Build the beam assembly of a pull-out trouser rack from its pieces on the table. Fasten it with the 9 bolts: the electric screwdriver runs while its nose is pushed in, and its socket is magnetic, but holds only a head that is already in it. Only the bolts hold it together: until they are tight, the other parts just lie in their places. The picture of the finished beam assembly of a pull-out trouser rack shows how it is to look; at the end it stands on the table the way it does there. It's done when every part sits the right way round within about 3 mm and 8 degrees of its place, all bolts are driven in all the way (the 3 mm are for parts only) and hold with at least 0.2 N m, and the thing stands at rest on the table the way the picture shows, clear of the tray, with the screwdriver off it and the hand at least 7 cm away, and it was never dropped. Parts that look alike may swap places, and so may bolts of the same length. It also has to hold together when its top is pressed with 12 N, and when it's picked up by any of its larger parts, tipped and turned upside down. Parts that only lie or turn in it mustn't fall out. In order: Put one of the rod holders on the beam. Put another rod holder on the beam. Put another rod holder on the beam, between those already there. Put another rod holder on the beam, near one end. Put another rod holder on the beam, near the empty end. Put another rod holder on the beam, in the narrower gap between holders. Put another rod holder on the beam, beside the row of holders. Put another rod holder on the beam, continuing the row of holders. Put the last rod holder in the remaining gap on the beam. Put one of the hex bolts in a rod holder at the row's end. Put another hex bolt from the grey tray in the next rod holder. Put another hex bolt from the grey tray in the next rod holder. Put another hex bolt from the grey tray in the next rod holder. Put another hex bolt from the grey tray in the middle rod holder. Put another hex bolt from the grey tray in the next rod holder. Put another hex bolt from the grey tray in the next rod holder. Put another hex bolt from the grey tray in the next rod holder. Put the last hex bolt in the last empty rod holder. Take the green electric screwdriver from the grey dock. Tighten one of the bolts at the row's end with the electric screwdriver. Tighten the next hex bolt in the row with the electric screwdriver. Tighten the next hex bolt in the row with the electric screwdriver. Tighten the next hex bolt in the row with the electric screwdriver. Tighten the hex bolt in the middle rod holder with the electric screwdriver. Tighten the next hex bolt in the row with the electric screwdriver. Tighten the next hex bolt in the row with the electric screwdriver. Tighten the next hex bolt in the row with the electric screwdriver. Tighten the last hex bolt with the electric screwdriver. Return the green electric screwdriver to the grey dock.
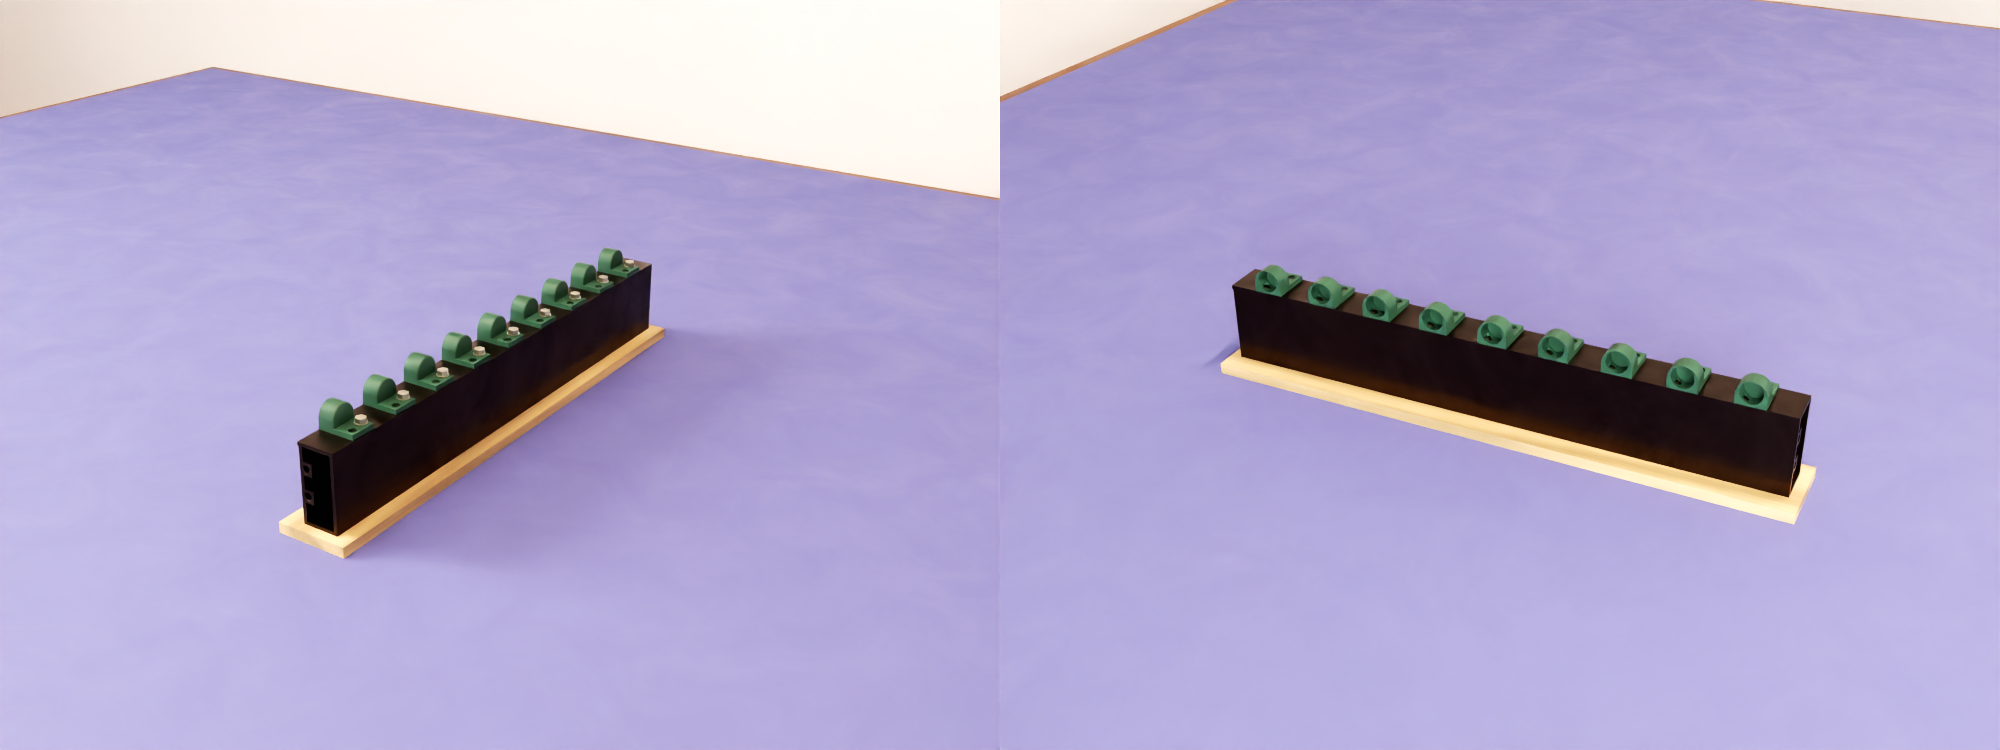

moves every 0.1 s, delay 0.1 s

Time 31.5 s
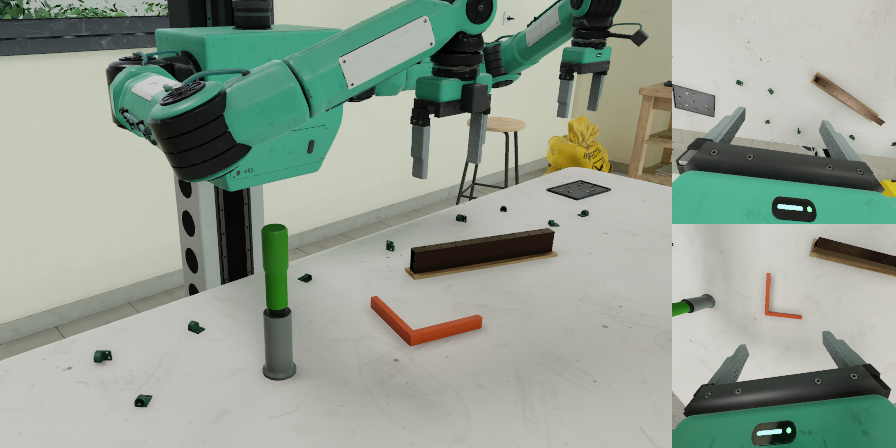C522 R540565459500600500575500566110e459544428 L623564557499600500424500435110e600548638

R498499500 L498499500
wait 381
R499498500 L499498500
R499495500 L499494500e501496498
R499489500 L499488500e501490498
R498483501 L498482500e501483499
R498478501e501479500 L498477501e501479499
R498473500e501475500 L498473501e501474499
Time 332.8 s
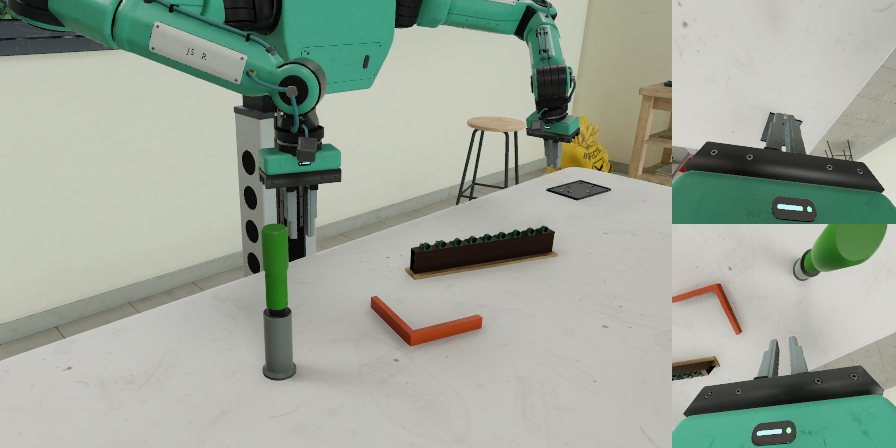C522 R487591458500600500406500466015e401505475 L631604602522595521430500571006e632523680

L459494455489483509500
L458495457488483508500
L459495459488483508500
L461496458488483507500e503510473
L462496455487483506500
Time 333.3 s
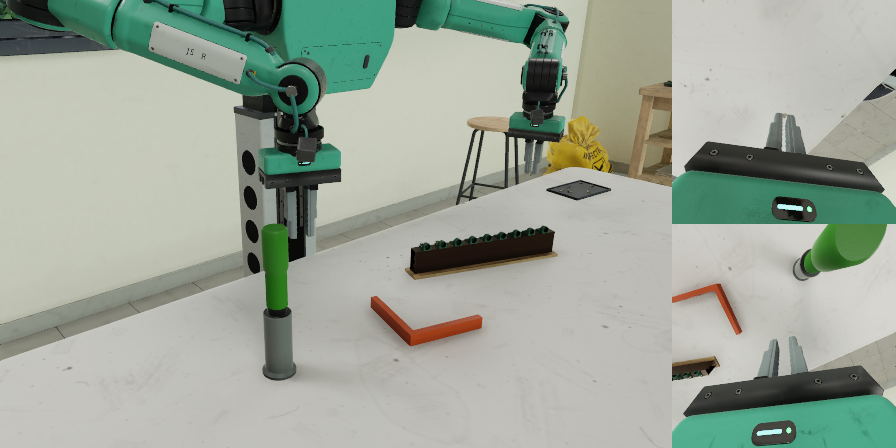C522 R487591458500600500406500466015e400505475 L610602578503600506411500546006e636528664

L462497454486483505500
L460499456486483504500
L460501457486484503500e497519467
L460502457486484502500
L461503457486484502500
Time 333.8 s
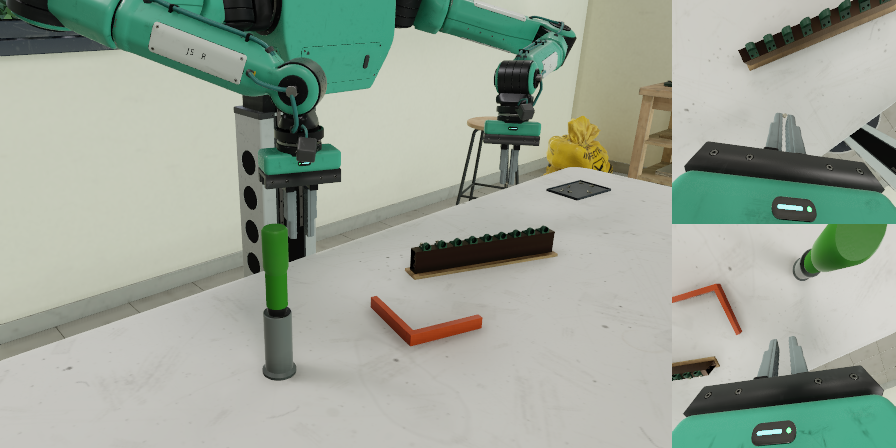C522 R487591458500600500406500466015e400505475 L589601555497598482401501517006e635536648

L461504456486483501500
L462506456486483500500e484529457
L462507457486484499500
L463509459487485498500
L465513461487485497500
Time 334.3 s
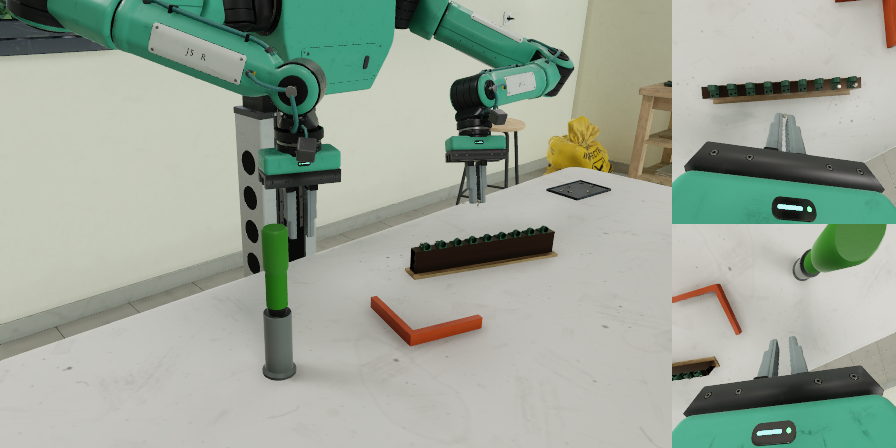C522 R487591458500600500406500466015e400505475 L569605531505591459401500487006e628551626

L469516465488486497500e469532464
L475518472490488497500
L483517482493492498500
L492514492496496498500
L498509498
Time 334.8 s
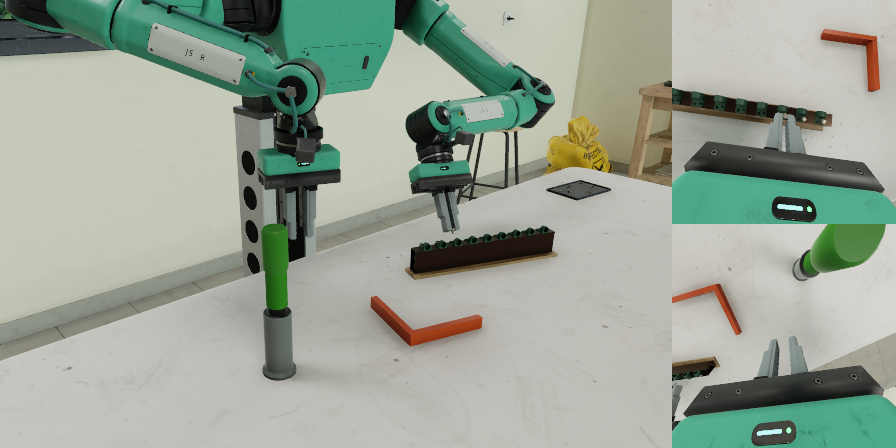C522 R487591458500600500406500466015e400505475 L555613516518583447406500467006e613566610

L500504501
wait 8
L500499501
hold
hold
hold
hold
hold
hold
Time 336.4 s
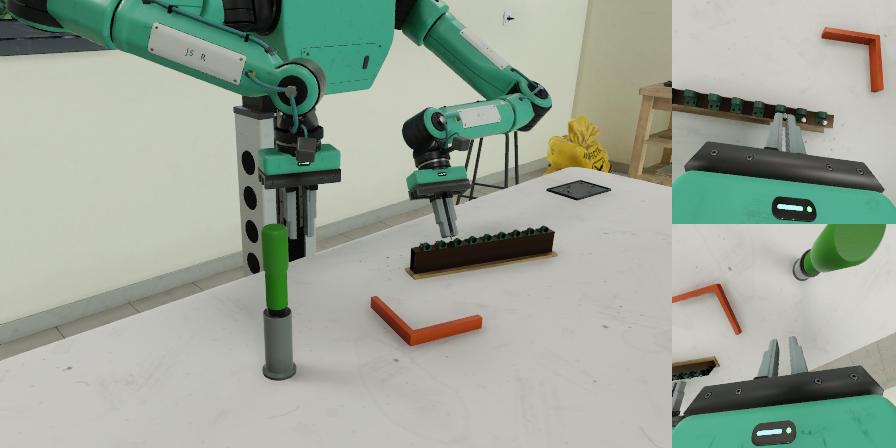C522 R487591458500600500406500466015e400505475 L555615516519582447406500467006e611568609

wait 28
L501500501
L502500501
L502501501
hold
L501502502
L501502502
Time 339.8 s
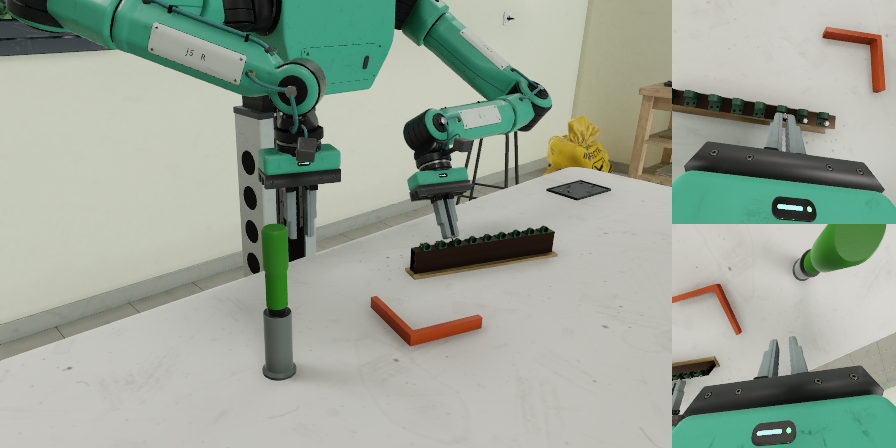C522 R487591458500600500406500466015e400505475 L555615516519582447406500467006e612568610

L500503502
L500502501
L500502501
hold
hold
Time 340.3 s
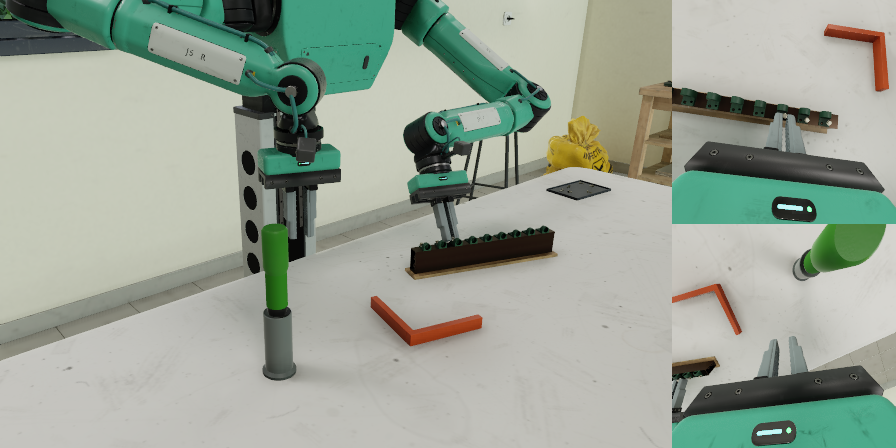C522 R487591458500600500406500466015e400505475 L555617516519582447406500467006e611569610

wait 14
L500499501500500500515
L500499501500500500506
hold
hold
hold
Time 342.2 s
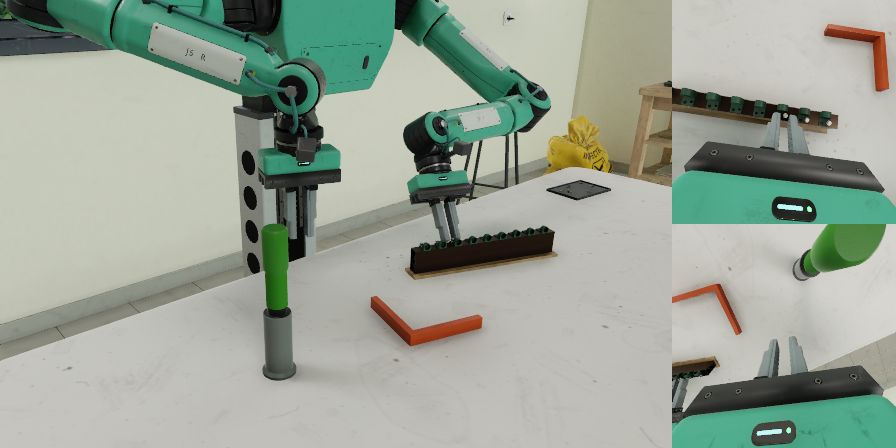C522 R487591458500600500406500466015e400505475 L555617516519582447406501467012e611569610

hold
hold
hold
hold
hold
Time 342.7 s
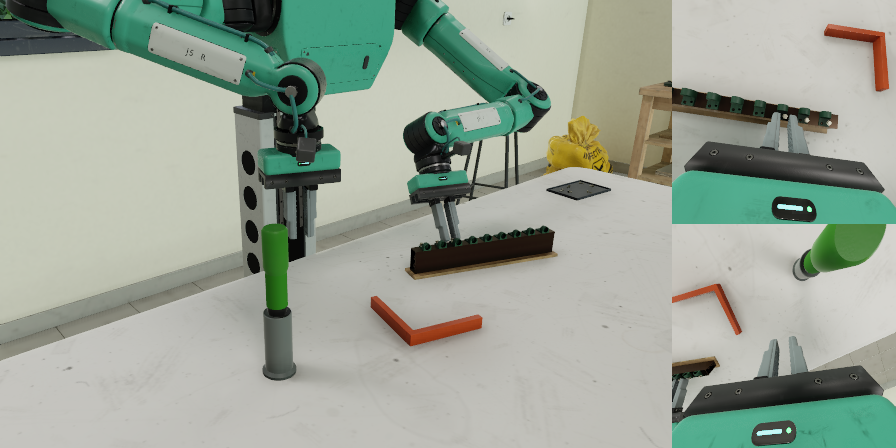C522 R487591458500600500406500466015e400505475 L555617516519582447406501467012e611569610

hold
hold
hold
hold
hold
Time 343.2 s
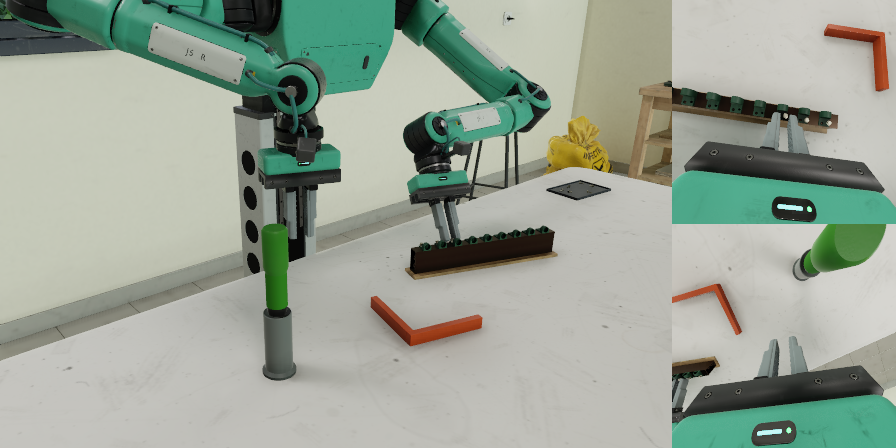C522 R487591458500600500406500466015e400505475 L555617516519582447406501467012e611569610

hold
hold
hold
hold
hold
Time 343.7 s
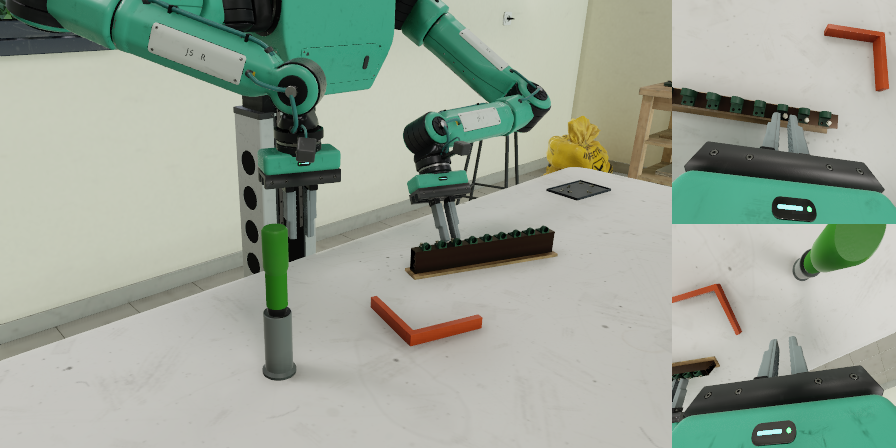C522 R487591458500600500406500466015e400505475 L555617516519582447406501467012e611569610

hold
hold
hold
hold
hold
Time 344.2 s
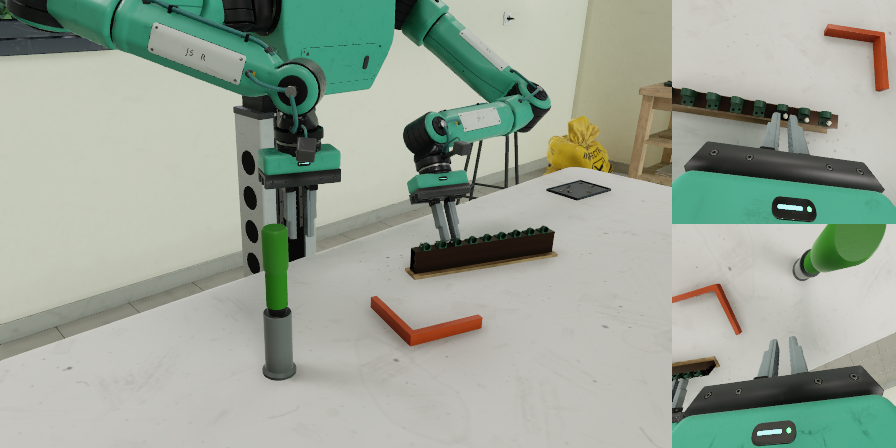C522 R487591458500600500406500466015e400505475 L555617516519582447406501467012e611569610

hold
hold
hold
hold
hold
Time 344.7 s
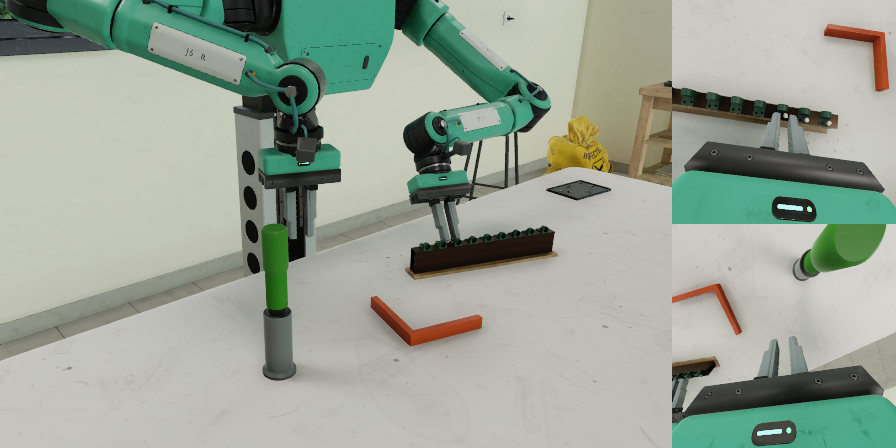C522 R487591458500600500406500466015e400505475 L555617516519582447406501467012e611569610

hold
hold
hold
hold
hold
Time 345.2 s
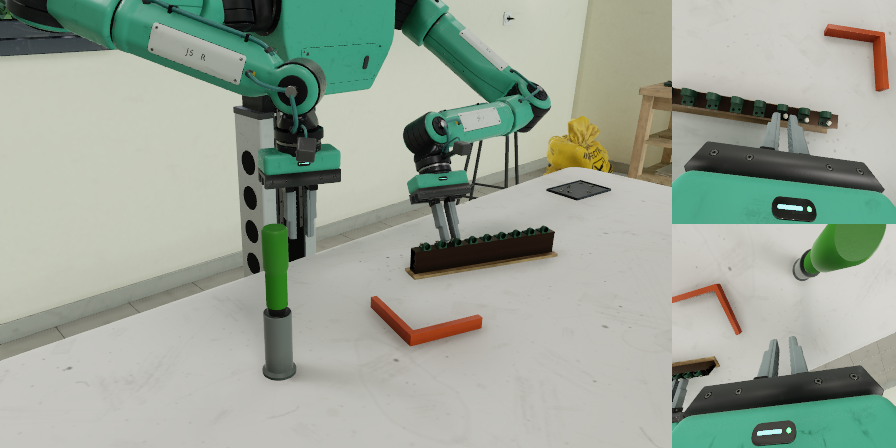C522 R487591458500600500406500466015e400505475 L555617516519582447406501467012e611569610

hold
hold
L501498501
L501493501
L502486503
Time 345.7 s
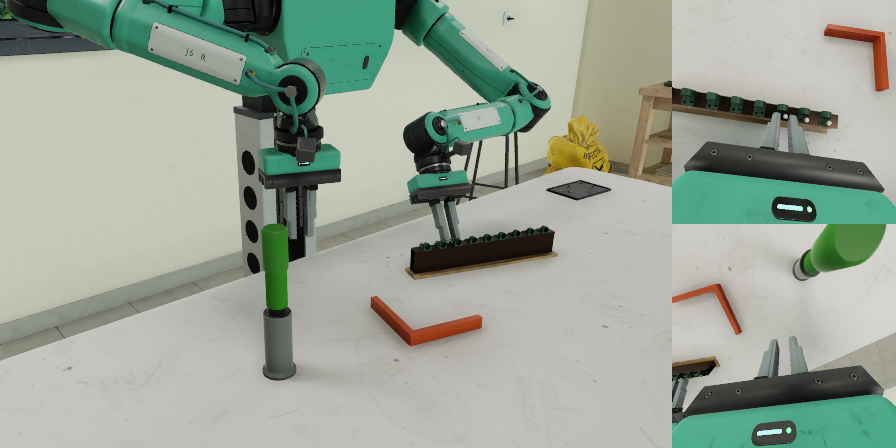C522 R487591458500600500406500466015e400505475 L556617516519583447406501467012e611569610

L509479511502499501500e512487503
L518475520505499502500
L527478529508500503500
L533484536511500504512
L537488541512499505500e525476535
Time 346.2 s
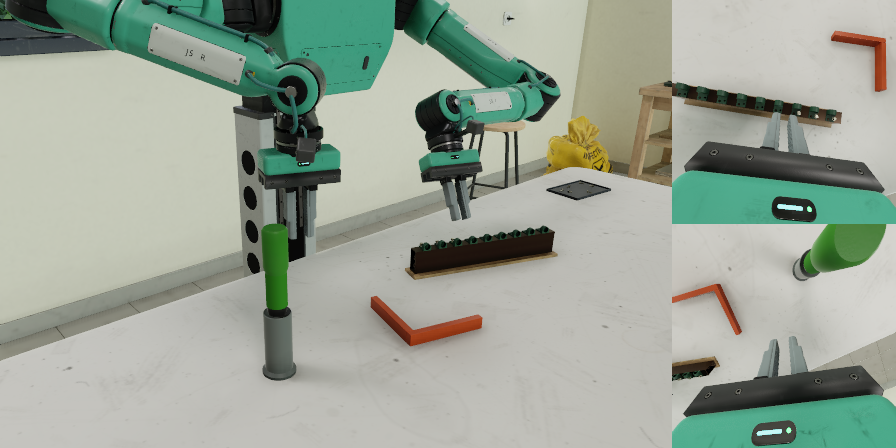C522 R487591458500600500406500466015e400505475 L562607523518586452406500466012e618562615

L537491542512499505500
L537493542512500504500
L538495542512500504500
L538496541512499505500e514477539
L538497541512499505500
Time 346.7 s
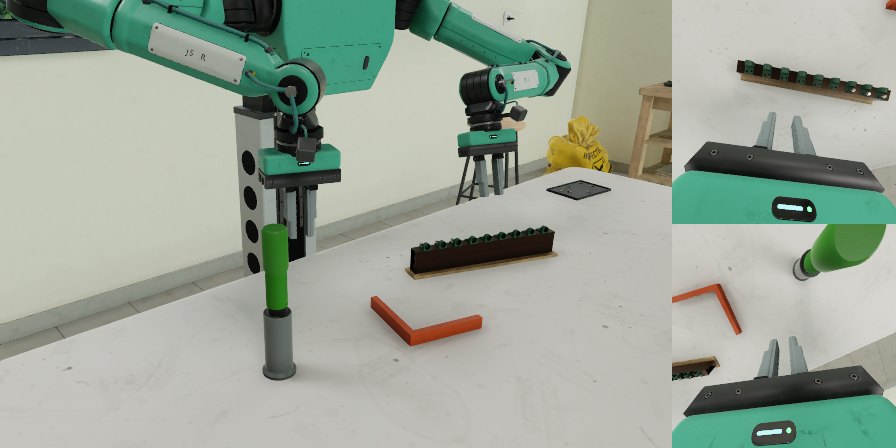C522 R487591458500600500406500466015e400505475 L584603546510596474406500465024e631548640

L537498541512499504500
L537499542512499504500
L538498542512499505500
L539498543512500505500
L538499542512500504500e501481528
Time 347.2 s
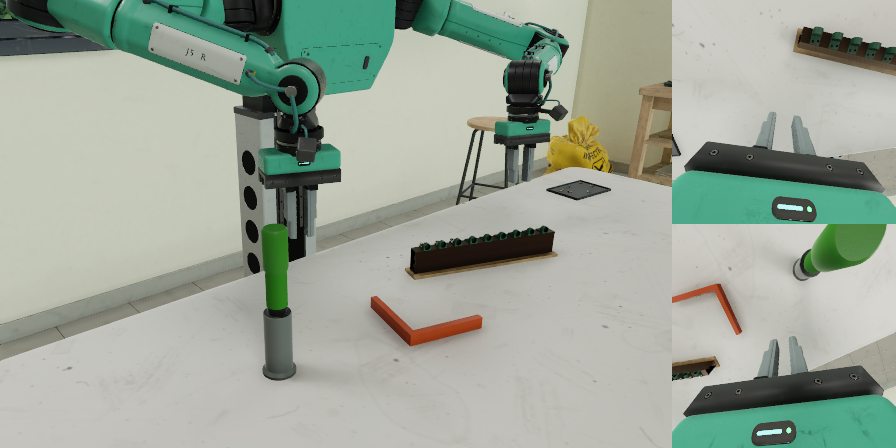C522 R487591458500600500406500466015e400505475 L602602565502600493407500464024e634540656

L537499540512499504500
L537500540512499504500
L538501541512500504500
L538502541512500505500
L538504541512499505500
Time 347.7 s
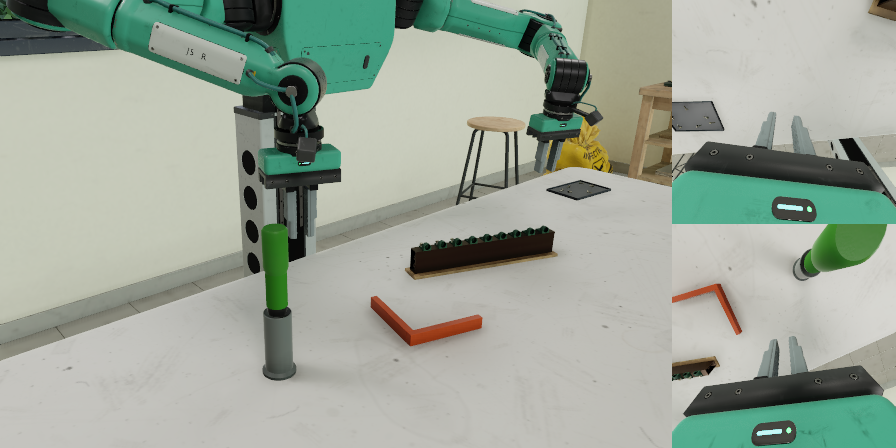C522 R487591458500600500406500466015e400505475 L622602587494599514407500464024e633532670

L539505542512499504500
L538505542512499504500
L537506542512499504500
L536507541511500504500e500496502
L536507541511500504500
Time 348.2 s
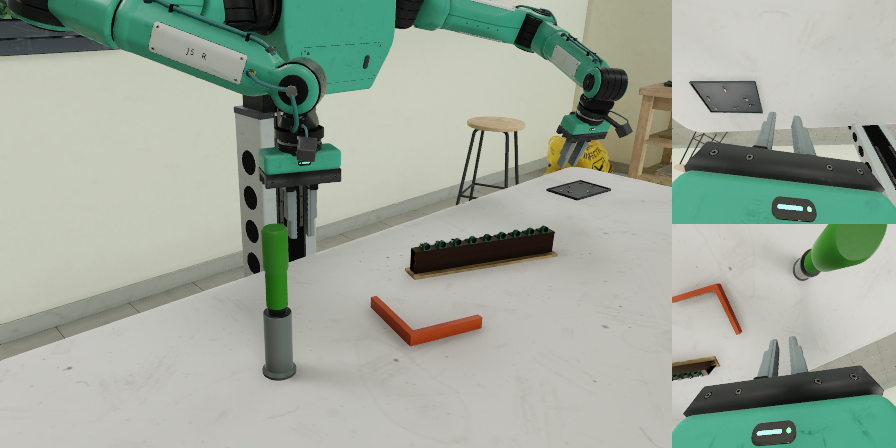C522 R487591458500600500406500466015e400505475 L643605608485593535408499462024e632530677

L536508541512500504500
L535512540512500504500
L536514540511500504500
L536518538511499504500
L534521535510500503500
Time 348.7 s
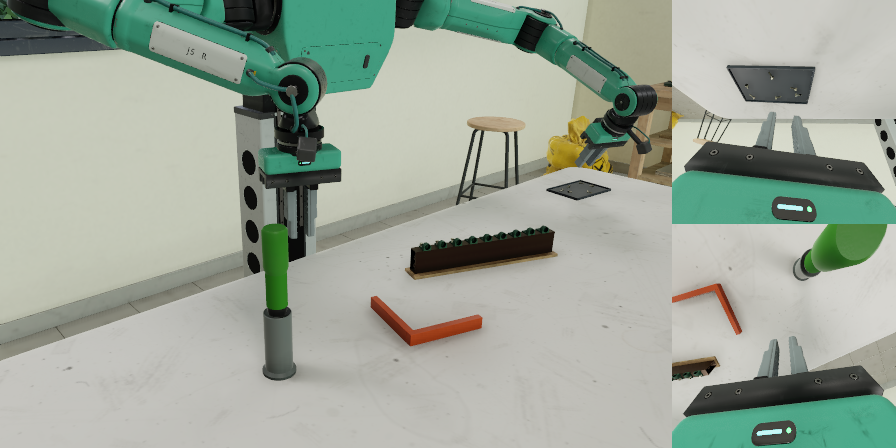C522 R487591458500600500406500466015e400505475 L662610629477582552408499461024e632530676

L526524527508500502500
L518524519506500501500
L509520511e502510483
L503513505501501500500
L500506501
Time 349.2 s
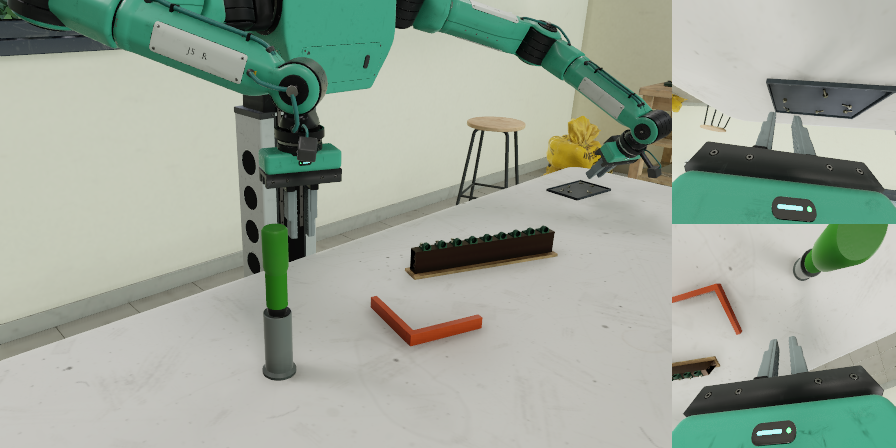C522 R487591458500600500406500466015e400505475 L674622642472573562408499460024e633537667

hold
hold
hold
hold
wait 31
L499499501500500500487
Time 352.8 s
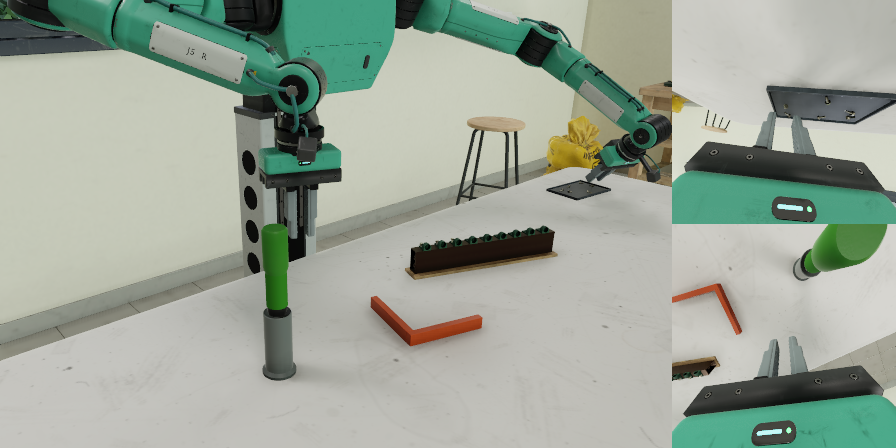C522 R487591458500600500406500466015e400505475 L675624642473573562408499461024e633538666

L499500501500499500500
L500501501500498499500
L500502501500497499500
L499504501500497500500
L499504500
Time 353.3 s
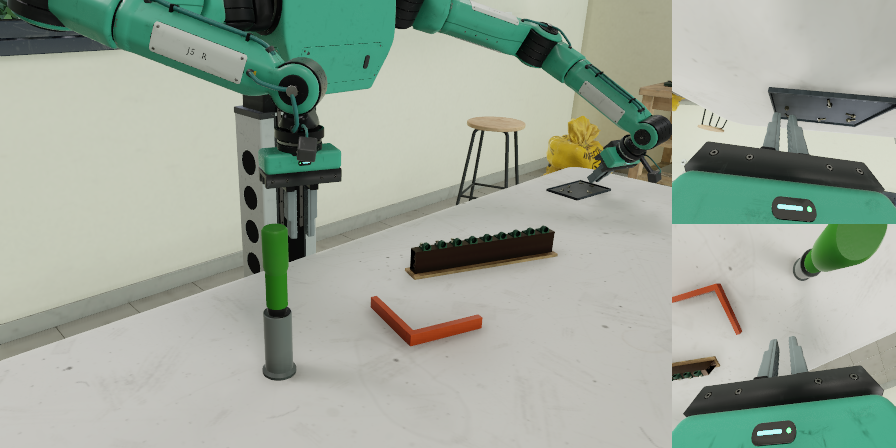C522 R487591458500600500406500466015e400505475 L675625642471573562409500458011e633538666

L499504500
hold
L499501501
L499501501
L499502501
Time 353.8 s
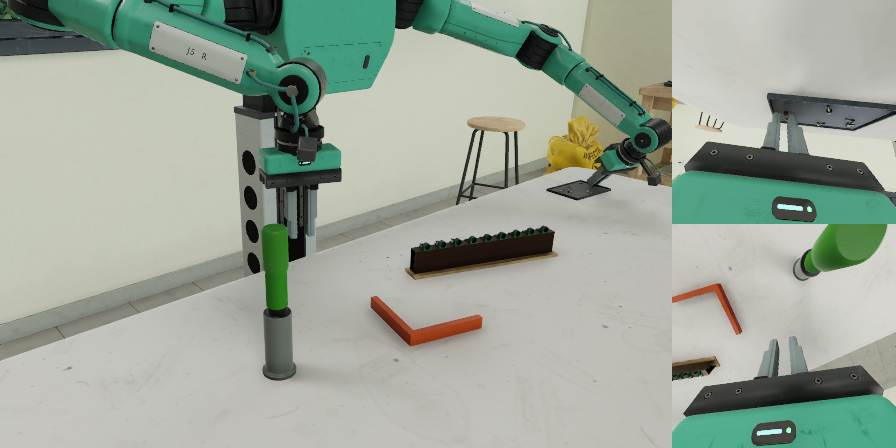C522 R487591458500600500406500466015e400505475 L675627642471573561410500457011e633539665

L500502500
L499502500
L499502501
L499502501
L499499500500500500489
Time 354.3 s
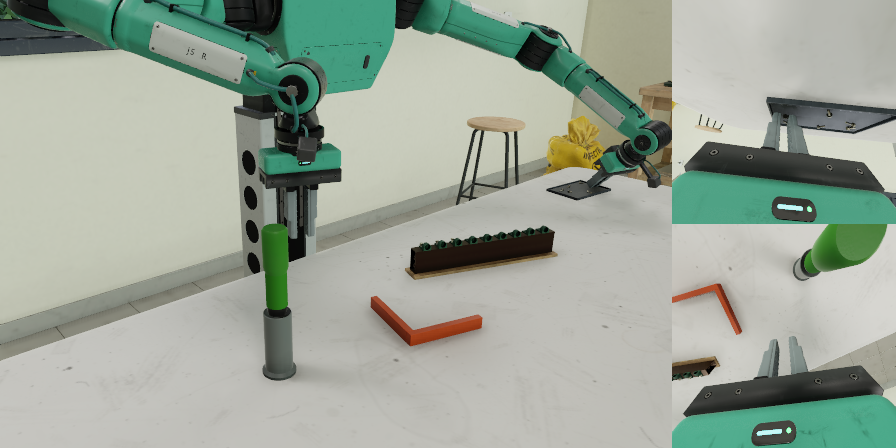C522 R487591458500600500406500466015e400505475 L675628642471573561410500457011e633540664

hold
hold
L499499501
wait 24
L499498501
L499493500
